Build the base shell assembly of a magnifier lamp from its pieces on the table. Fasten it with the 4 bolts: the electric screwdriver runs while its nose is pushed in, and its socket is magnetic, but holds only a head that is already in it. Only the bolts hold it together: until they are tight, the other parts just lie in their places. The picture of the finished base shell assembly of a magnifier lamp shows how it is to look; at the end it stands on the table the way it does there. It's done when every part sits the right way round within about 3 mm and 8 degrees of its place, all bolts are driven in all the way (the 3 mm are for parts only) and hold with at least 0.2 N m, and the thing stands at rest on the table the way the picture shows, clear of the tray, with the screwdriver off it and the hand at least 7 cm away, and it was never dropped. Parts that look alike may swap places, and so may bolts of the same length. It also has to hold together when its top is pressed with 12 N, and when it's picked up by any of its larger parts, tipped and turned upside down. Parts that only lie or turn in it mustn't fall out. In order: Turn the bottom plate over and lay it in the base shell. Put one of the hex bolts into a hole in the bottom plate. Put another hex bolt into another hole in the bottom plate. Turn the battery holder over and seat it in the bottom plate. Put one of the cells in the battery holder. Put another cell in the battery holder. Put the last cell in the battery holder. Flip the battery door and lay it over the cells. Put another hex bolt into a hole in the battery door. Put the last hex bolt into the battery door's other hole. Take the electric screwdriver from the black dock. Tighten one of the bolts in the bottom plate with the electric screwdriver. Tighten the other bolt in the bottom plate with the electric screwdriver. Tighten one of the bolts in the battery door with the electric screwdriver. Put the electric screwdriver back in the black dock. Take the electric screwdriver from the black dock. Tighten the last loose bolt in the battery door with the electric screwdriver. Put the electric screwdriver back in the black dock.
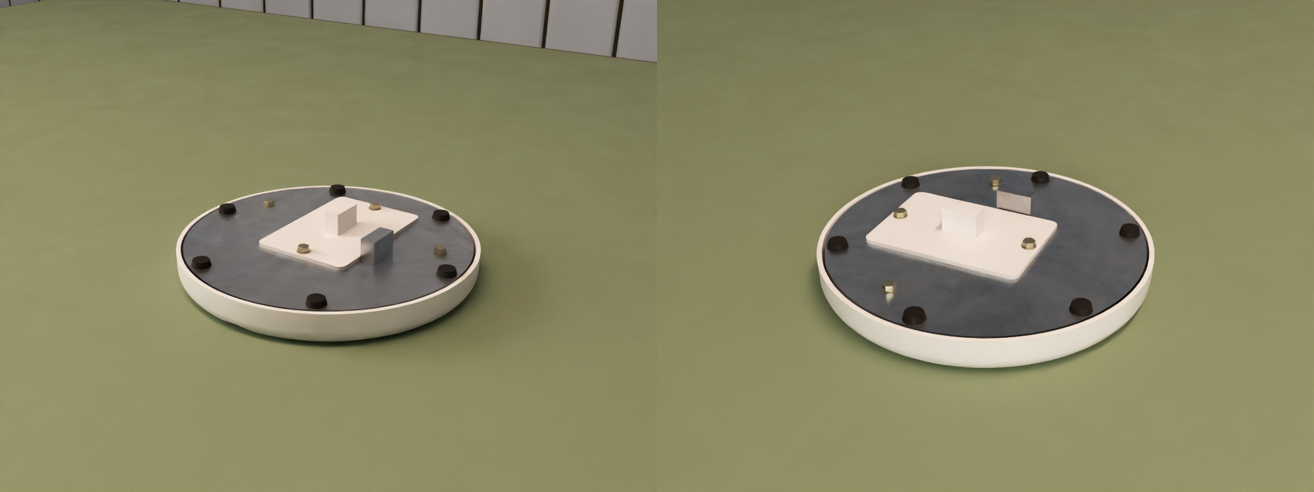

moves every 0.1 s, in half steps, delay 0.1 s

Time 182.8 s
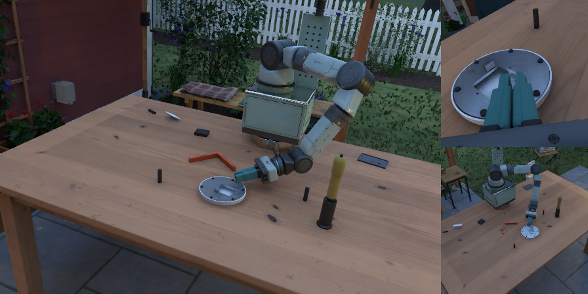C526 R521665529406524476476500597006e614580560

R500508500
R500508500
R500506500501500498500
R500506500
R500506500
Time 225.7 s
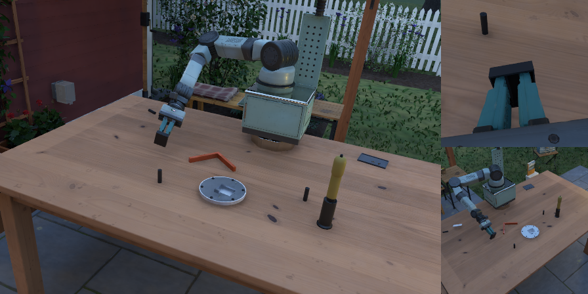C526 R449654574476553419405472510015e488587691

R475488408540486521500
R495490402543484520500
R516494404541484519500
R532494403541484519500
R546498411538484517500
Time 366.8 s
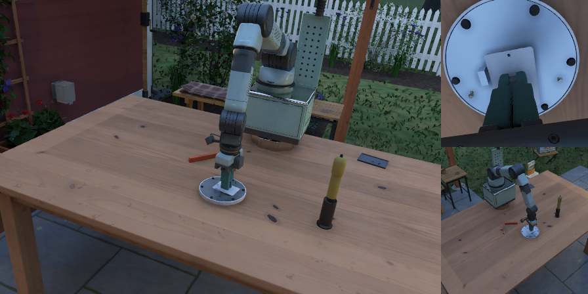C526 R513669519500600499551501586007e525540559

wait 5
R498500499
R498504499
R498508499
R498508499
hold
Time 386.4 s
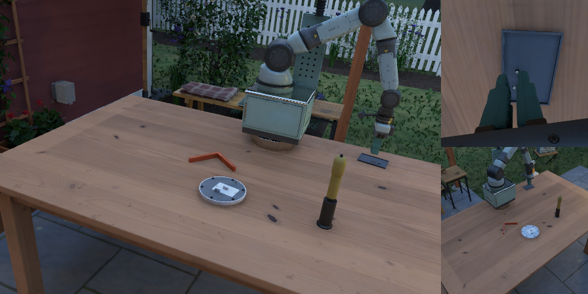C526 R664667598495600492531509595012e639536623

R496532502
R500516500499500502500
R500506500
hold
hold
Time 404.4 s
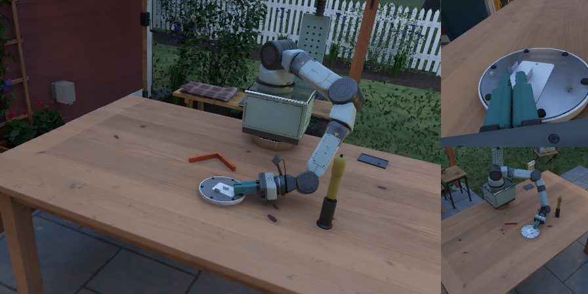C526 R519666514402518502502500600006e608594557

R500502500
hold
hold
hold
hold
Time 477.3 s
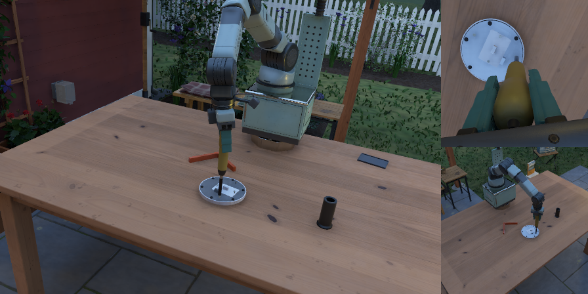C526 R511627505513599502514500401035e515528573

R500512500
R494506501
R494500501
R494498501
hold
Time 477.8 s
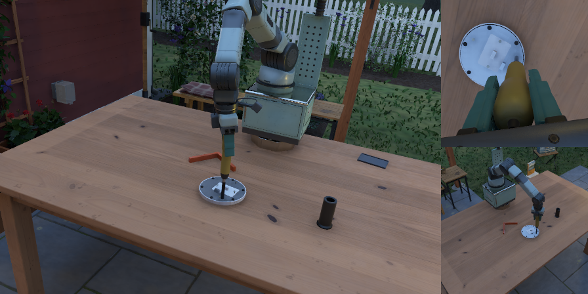C526 R511629505513599502514500401035e515528573

hold
hold
hold
hold
hold
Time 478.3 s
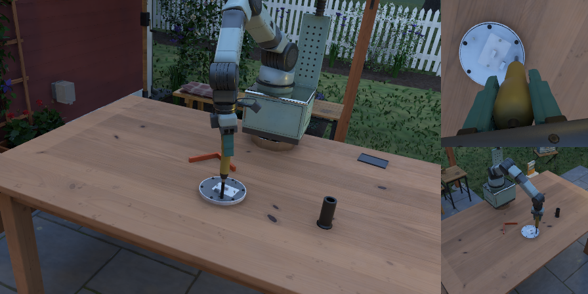C526 R511629506513599502514500401035e515529573

hold
hold
hold
hold
hold
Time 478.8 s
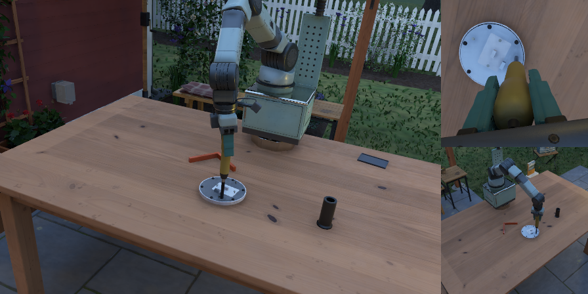C526 R511629506513599502514500401035e515529573

R500496500
R503490500
R501486498
R490482500
R476482502
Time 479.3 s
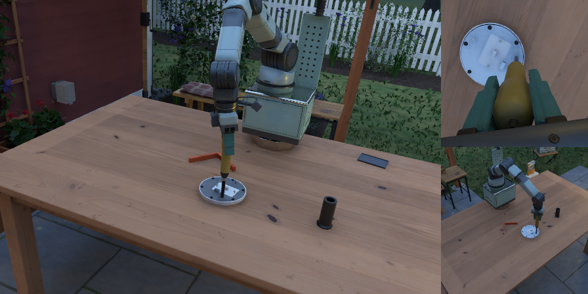C526 R511628505513599502514500401035e515528573

R470486500
R477492500
hold
hold
hold
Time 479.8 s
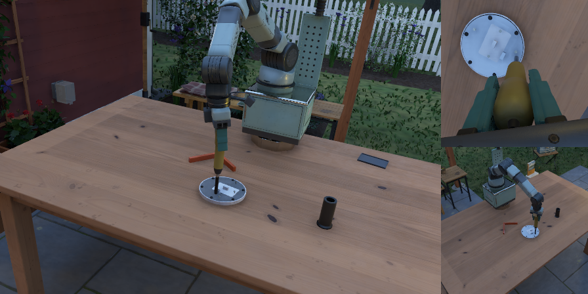C526 R506625506513599502514500401035e513528574

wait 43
R503498500
R507500500
R510502503
R510502503
R510502500
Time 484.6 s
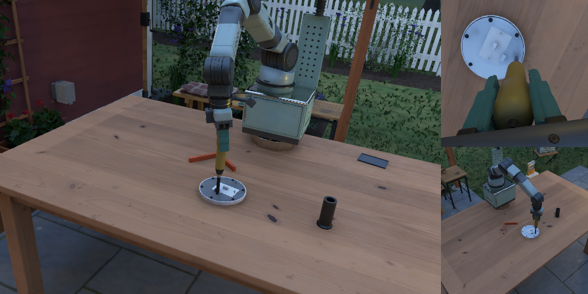C526 R507626506513599502514500401035e514528574

R507504500
R504506501
R502506501
R501504498
R500502500
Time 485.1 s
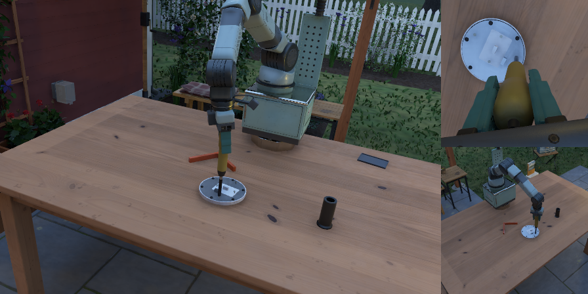C526 R509627506513599502514500401035e514528574

R500498500
hold
hold
hold
hold
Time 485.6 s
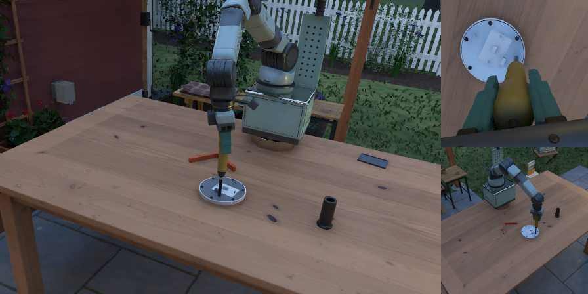C526 R509627506513599502514500401035e514528574

hold
hold
hold
hold
hold
hold
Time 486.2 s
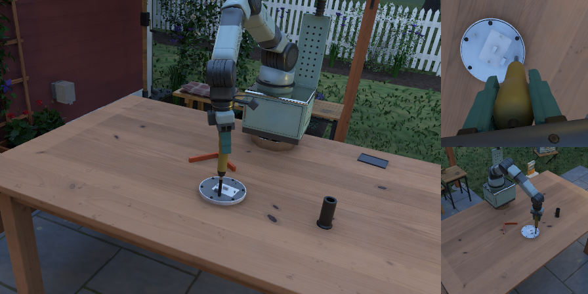C526 R509627506513599502514500401035e514528574

hold
hold
hold
hold
R500500500
R500504500
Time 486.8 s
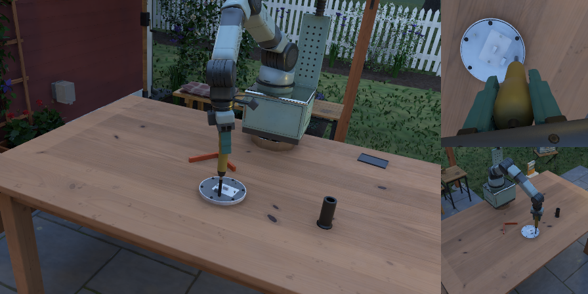C526 R509627506513599502514500401035e514528574

R500510500
R499512502
R500508500
R499508502
R499508502
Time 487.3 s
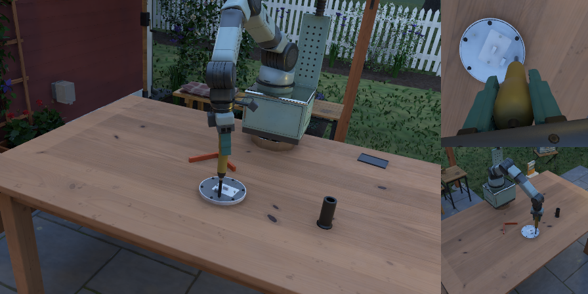C526 R509629506513599502514500401034e514529573

R499508502
R499510502
hold
hold
R499510502
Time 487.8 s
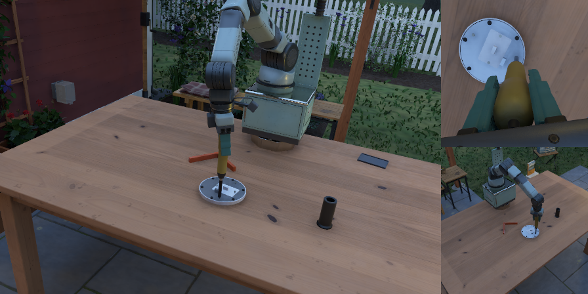C526 R509629506514599502514500401034e514529573

hold
hold
R499510502
hold
hold
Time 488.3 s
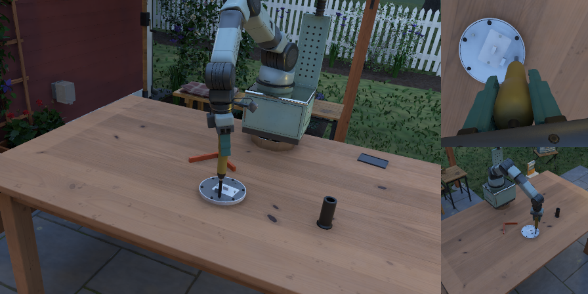C526 R509629506514599502514500401034e514529573

R499510502
hold
hold
hold
Re547488478
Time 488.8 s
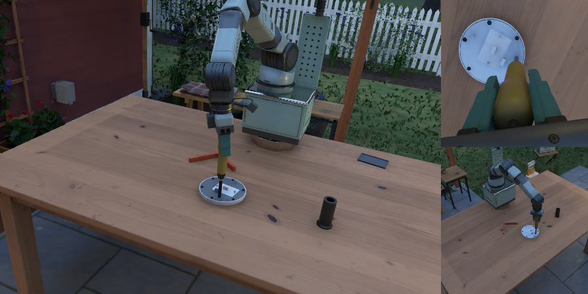C526 R509629506514599502514500401034e514529573

hold
hold
R500510500
R499510502
R499510502
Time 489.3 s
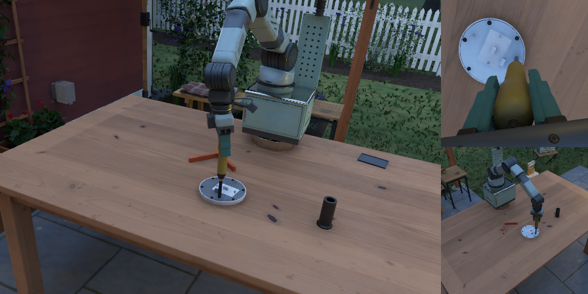C526 R509630506514599503514501401034e520528570

R499510502
R499512502
hold
hold
hold
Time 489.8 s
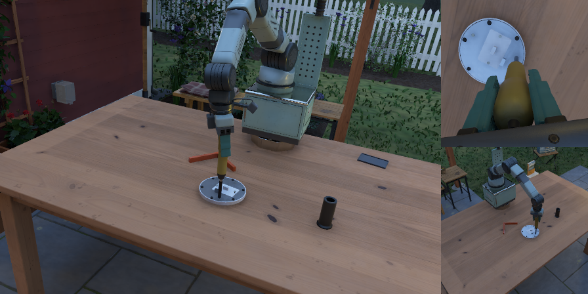C526 R509630506514599502514500401034e520528570

hold
hold
hold
R499512502
hold
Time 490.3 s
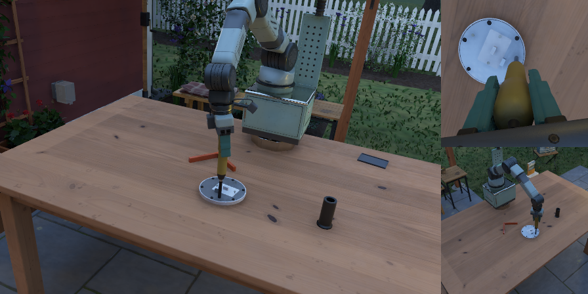C526 R509630506514599502514500401034e520528570

hold
hold
hold
hold
hold
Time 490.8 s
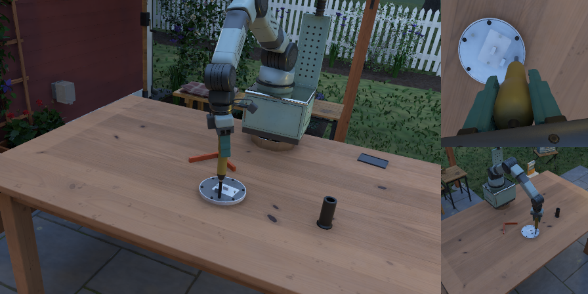C526 R509630506514599502514500401034e520528570

hold
R499512502
hold
hold
hold
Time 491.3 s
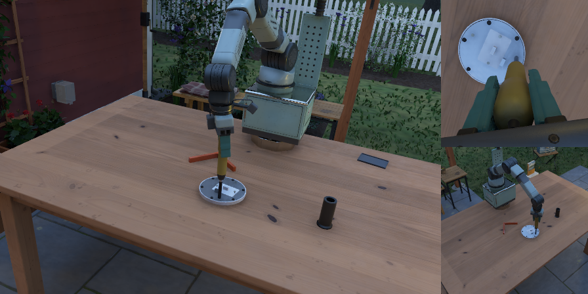C526 R509630506514599502514500401034e520528570

hold
hold
hold
hold
hold
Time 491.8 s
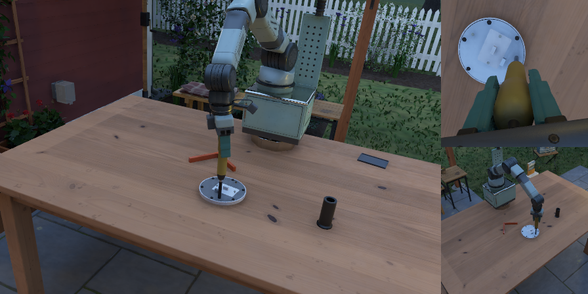C526 R509630506514599502515500401035e520528570

hold
hold
hold
hold
hold
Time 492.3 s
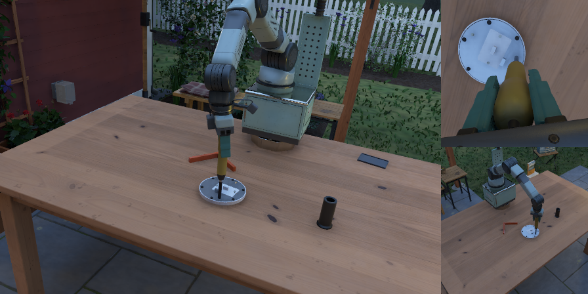C526 R509630506514599502514500401035e520528570

hold
hold
hold
hold
hold
